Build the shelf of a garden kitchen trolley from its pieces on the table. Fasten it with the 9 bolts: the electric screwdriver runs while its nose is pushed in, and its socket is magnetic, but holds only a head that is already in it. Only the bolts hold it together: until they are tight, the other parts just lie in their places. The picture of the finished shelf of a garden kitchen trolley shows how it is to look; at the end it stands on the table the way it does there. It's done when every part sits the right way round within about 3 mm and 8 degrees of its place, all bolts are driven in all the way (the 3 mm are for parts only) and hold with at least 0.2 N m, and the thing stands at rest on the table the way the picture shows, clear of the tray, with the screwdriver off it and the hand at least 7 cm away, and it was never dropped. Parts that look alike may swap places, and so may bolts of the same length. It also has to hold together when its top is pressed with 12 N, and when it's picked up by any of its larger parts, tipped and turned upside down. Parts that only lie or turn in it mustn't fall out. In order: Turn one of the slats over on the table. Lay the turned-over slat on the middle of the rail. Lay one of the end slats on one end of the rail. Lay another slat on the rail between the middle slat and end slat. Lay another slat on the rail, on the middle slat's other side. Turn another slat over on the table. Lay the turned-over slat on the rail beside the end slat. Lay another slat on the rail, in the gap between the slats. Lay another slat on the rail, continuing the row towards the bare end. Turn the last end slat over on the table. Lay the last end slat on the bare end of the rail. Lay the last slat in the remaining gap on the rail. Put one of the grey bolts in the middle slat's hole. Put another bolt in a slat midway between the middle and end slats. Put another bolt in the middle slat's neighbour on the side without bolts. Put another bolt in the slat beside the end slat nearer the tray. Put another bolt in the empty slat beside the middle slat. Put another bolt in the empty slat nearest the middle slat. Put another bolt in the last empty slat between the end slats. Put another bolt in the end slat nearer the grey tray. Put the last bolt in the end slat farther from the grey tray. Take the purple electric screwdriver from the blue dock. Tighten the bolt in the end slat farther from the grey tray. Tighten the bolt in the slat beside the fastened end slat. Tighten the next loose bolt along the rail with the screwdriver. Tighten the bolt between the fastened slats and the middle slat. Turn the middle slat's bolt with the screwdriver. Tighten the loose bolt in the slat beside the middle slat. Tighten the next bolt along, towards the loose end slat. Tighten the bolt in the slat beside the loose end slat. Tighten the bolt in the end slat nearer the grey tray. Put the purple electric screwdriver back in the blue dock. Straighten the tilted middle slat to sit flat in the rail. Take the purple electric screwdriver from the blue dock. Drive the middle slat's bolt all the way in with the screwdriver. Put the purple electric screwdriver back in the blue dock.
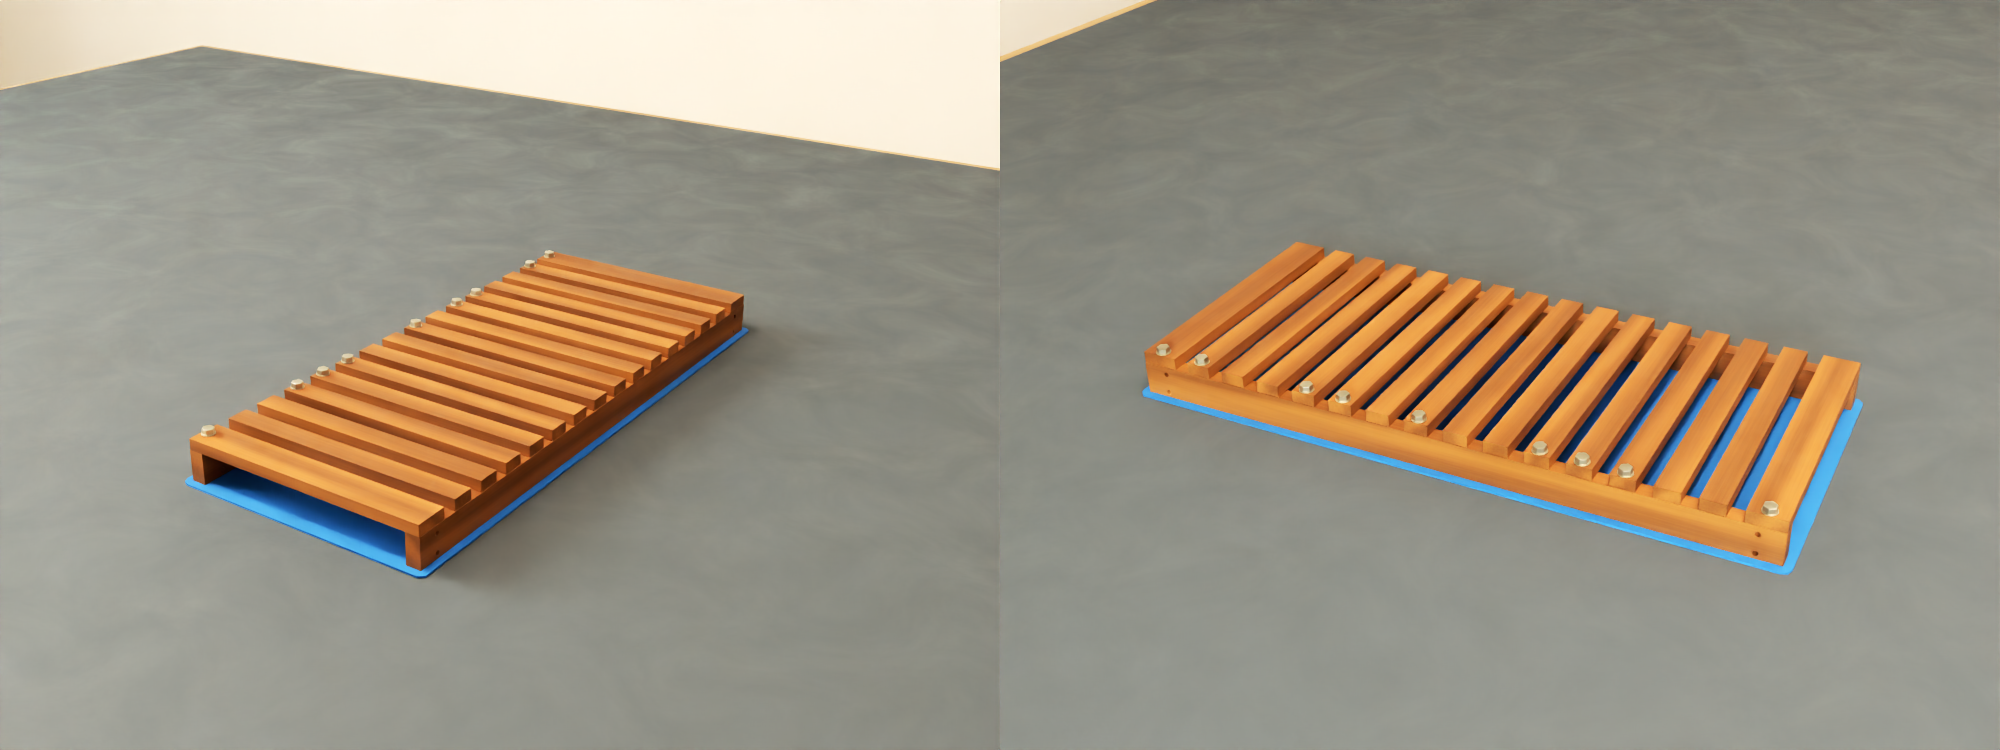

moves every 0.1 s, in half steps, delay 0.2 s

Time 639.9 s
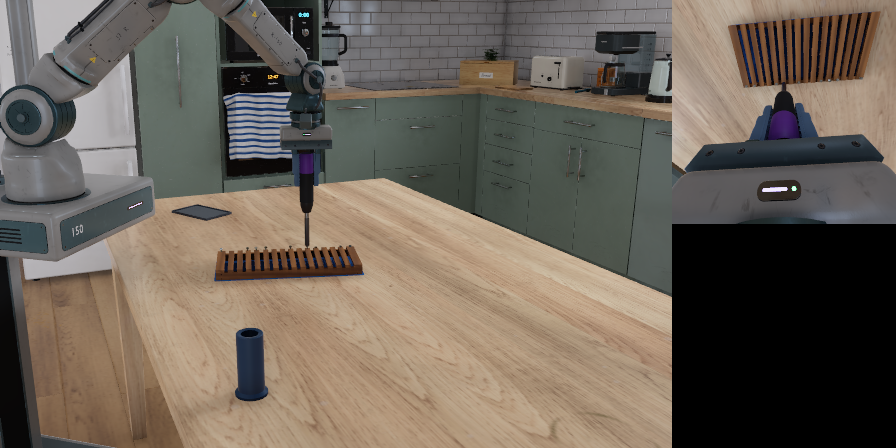C515 R483585642499600501401499487031e428475596

R500502497
R501506499
R500508500
R500510500
R500510500
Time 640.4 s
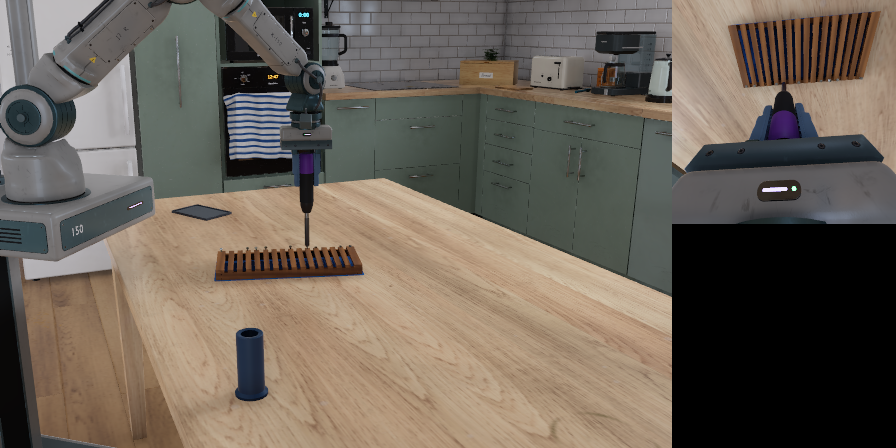C515 R483585641498600501401499487031e429476596

R500510500
hold
R501508499
hold
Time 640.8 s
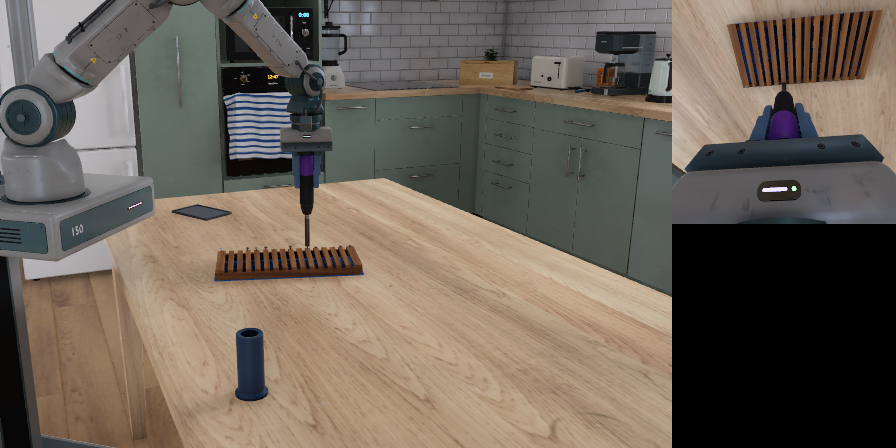C515 R483586642499600501401499487031e429476596

R501506496
R500508497
hold
hold
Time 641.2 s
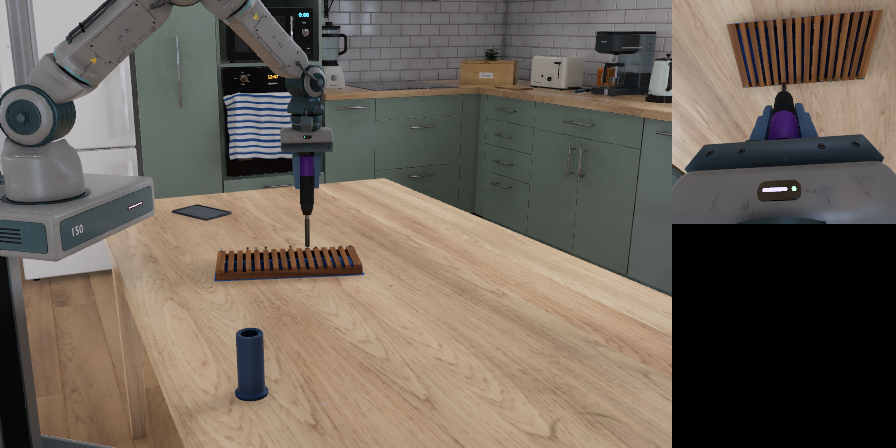C515 R483586642498600502401498487031e429476596

hold
R501506499
hold
R501508499
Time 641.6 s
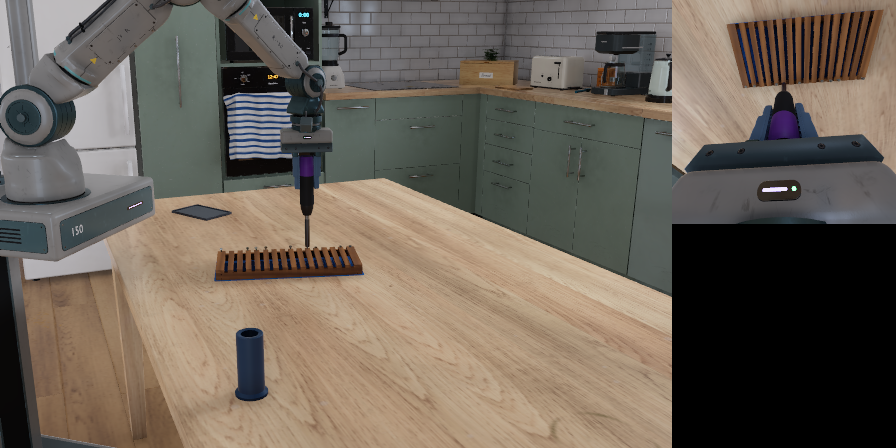C515 R483586642498600502401499487031e429476596

hold
R501508499
hold
hold
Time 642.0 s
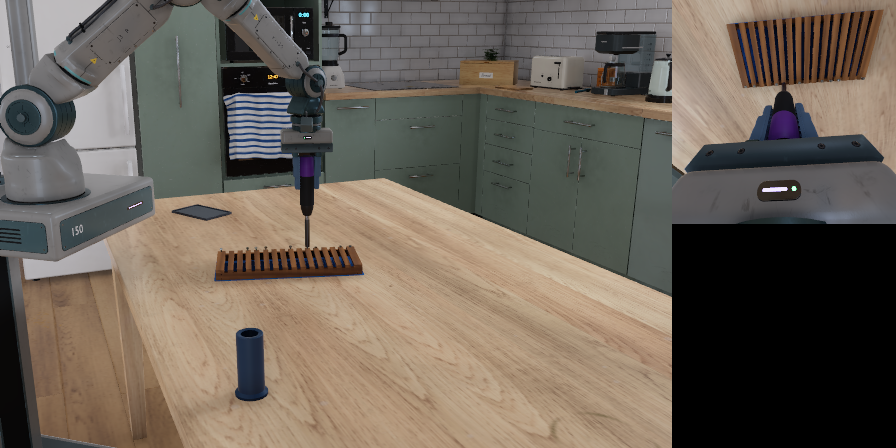C515 R483587642498600502401498487031e430476596

R501508499
hold
hold
R500508497
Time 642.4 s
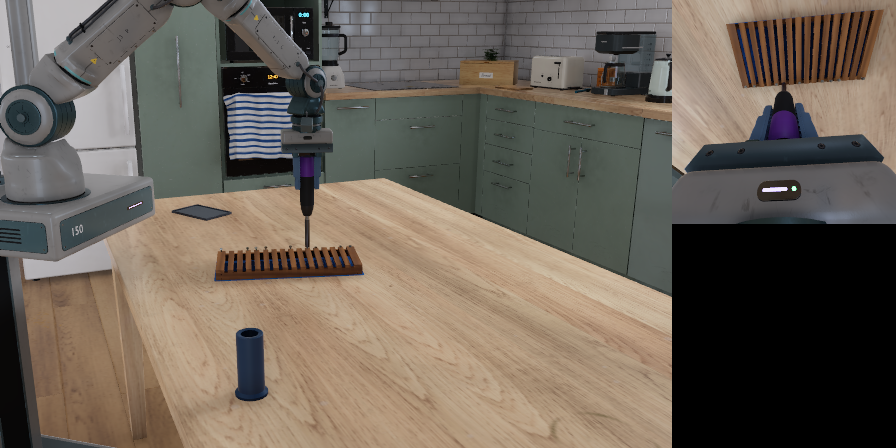C515 R483587642498600501401498487031e430477596

hold
R500508497
hold
hold
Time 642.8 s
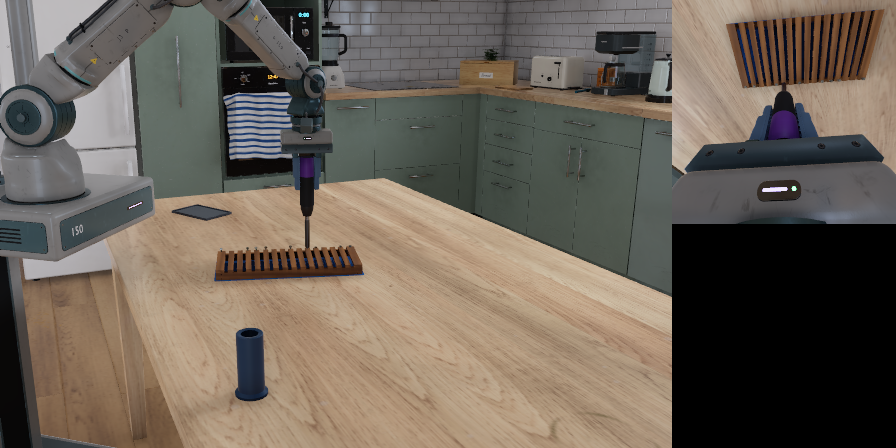C515 R483587642498600502401499487031e430476596

R500508500
hold
R499508499
hold
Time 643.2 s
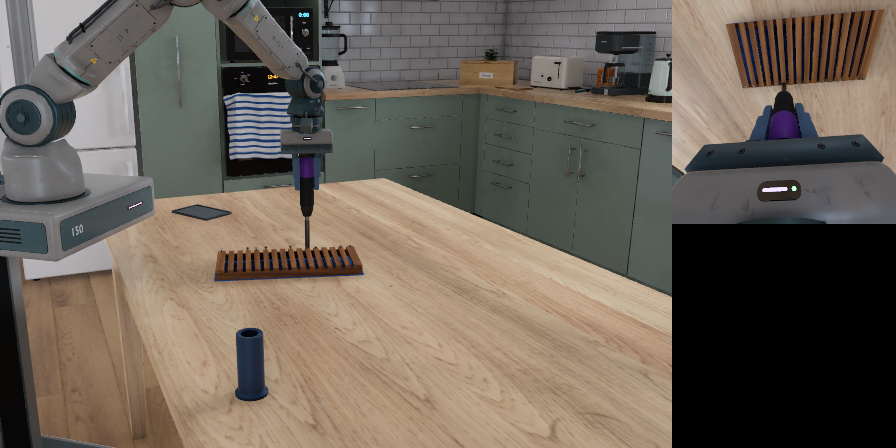C515 R483587642498600501401499487031e430477596

R500508497
R501508499
hold
R501508499
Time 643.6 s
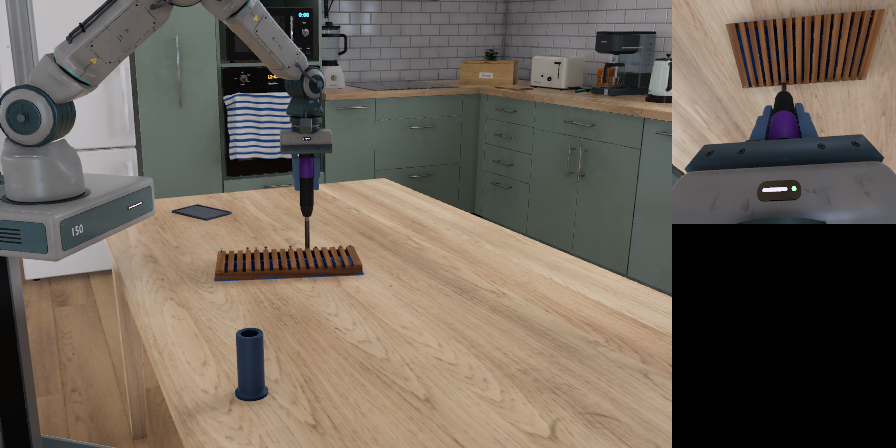C515 R483587642499600502401499487031e430477596

hold
hold
R500508497
hold
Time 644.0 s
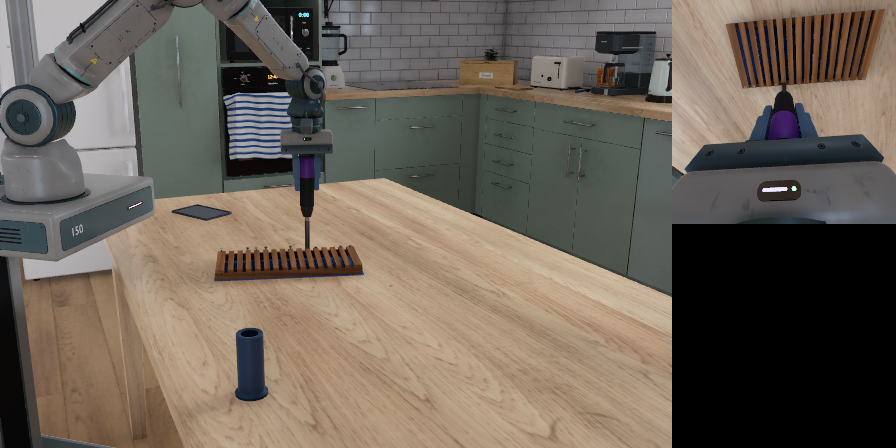C515 R483587642498600501401498487031e430477596

hold
hold
R501510499
hold
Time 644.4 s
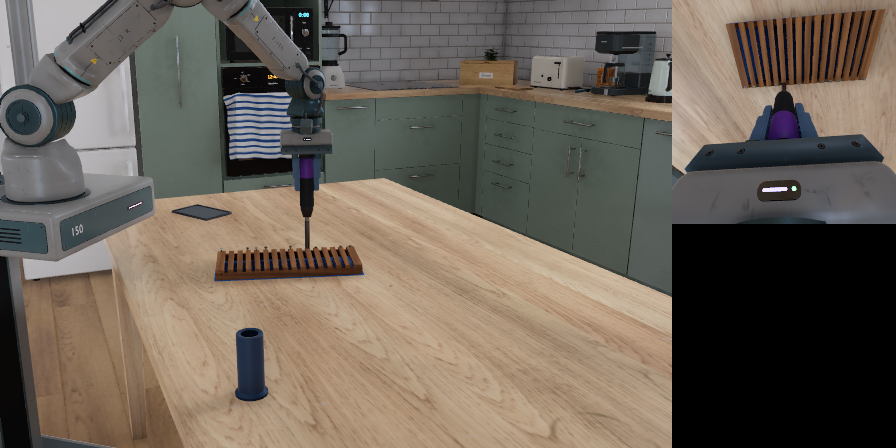C515 R483587642498600502401499487031e430477596

hold
hold
hold
hold
hold
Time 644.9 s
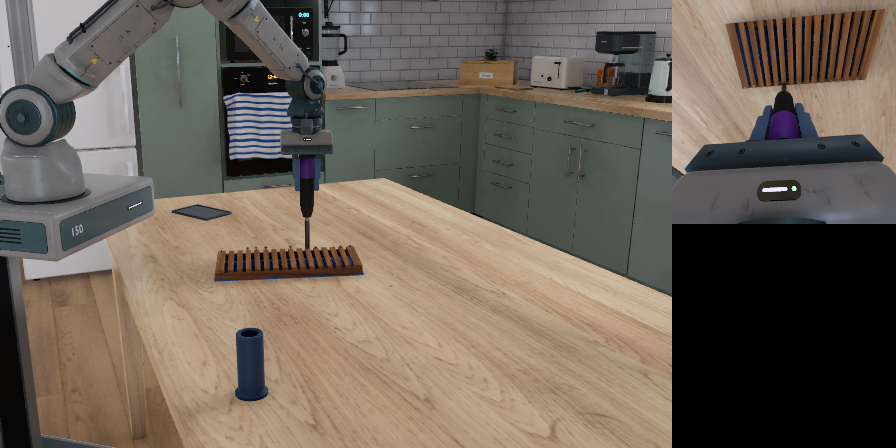C515 R483588642498600501401498487031e430477596

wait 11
R500504497
R501498499
R510496498499502504500
R518500501498502514500
R533504503495500523500
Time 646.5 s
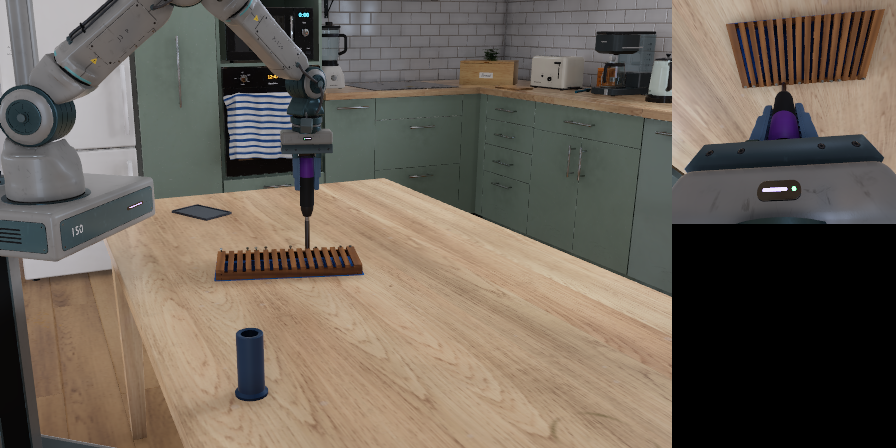C515 R483587642498600501401498487031e430477596

R543506505494500530500
R547510503494500533500
R545512502495500534500
R542516502495500531500
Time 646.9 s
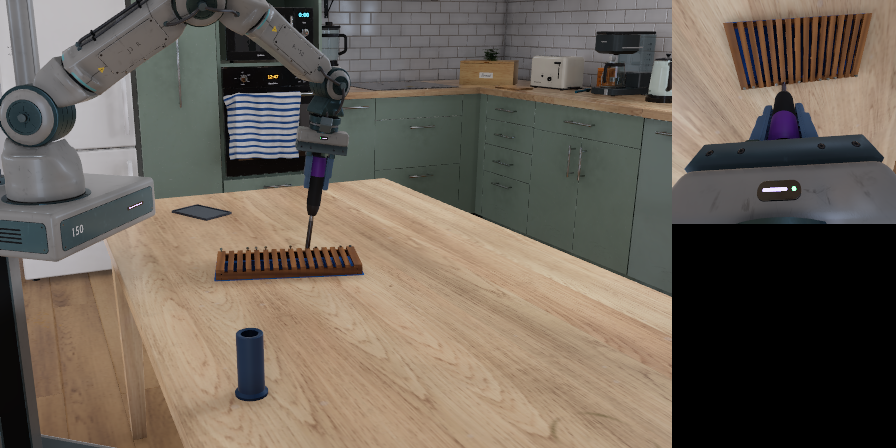C515 R490587643477597499403477488031e441493599

R537518502494498530500
R526512502495498520500
R511506500495500509500
R504498498
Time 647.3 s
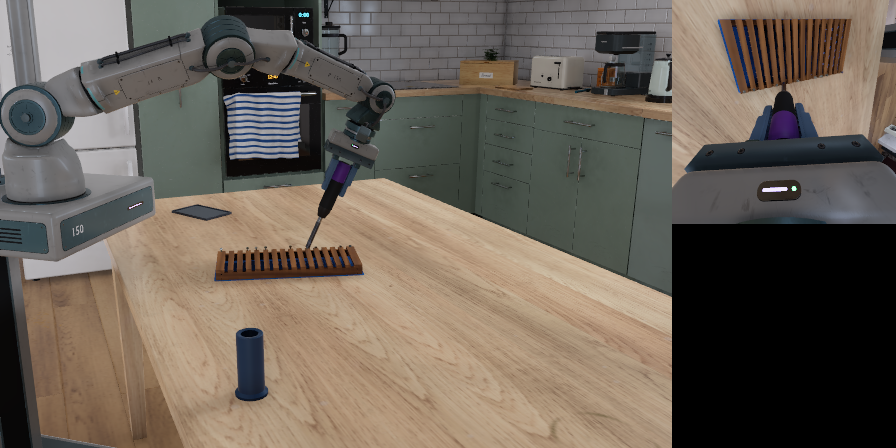C515 R499590643454588497412453488031e450518609

R506494500
R506486500498498496500
R500480503500498494500
R487476507495500487500
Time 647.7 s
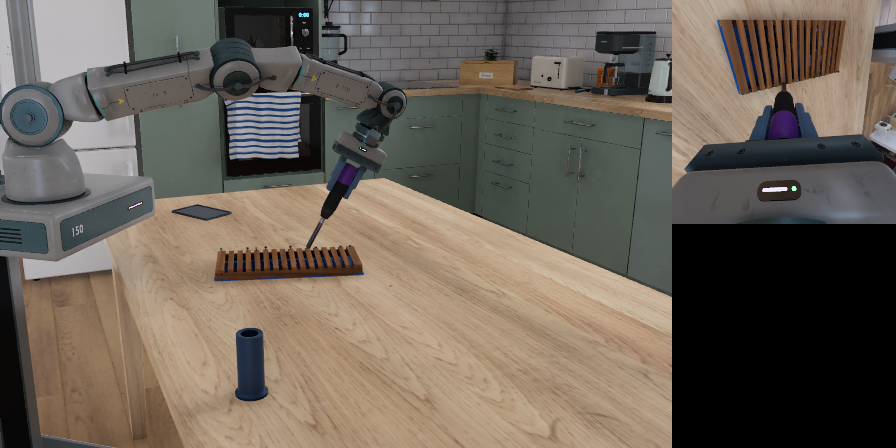C515 R500590643452588495413452489031e450519611

R475482515490500479500
R459488519482498472500
R450492521479496469500
R447496521479494469500
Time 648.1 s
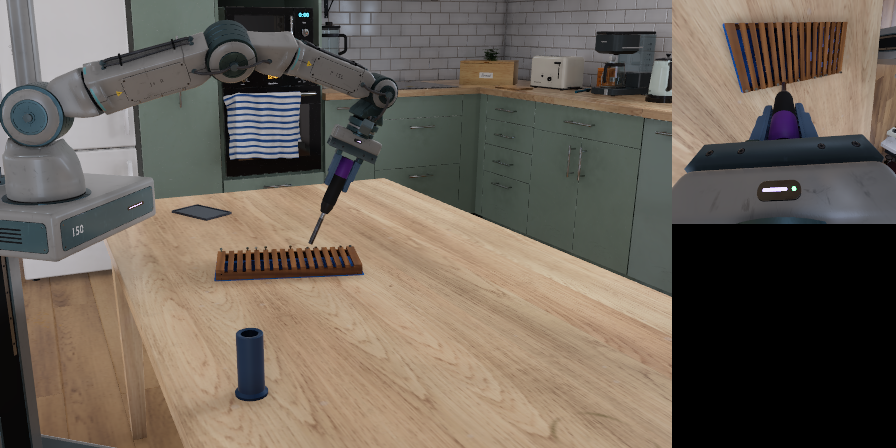C515 R497586646463592490408462491031e445503609

R445496523478494471500
R445496523478494471500
R448494523477492469500
R455494518480492475500
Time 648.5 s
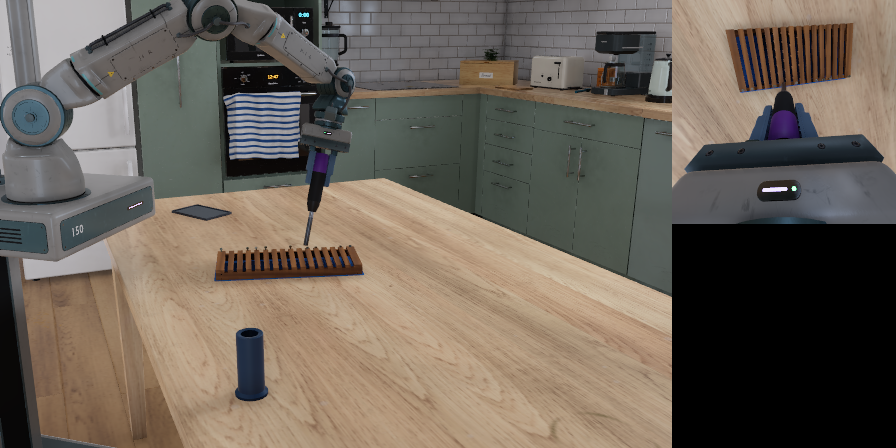C515 R485586651485595474402483492031e434487617

R465496514487494482500
R480498506493496490500
R492498503
hold
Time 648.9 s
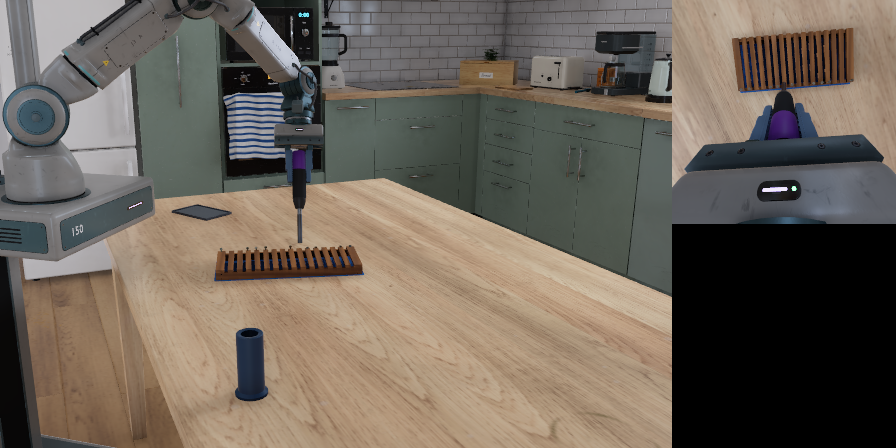C515 R477586654503592462401498488031e427481624

hold
hold
hold
hold
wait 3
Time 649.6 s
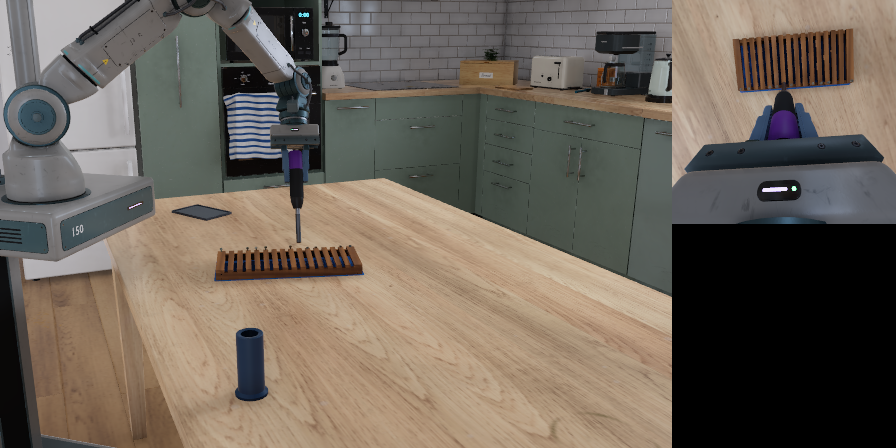C515 R476586655503592461401498487031e427481624

hold
R499498499
R490498502
R480498503
R475498506499500499500
R476500505
R486504503
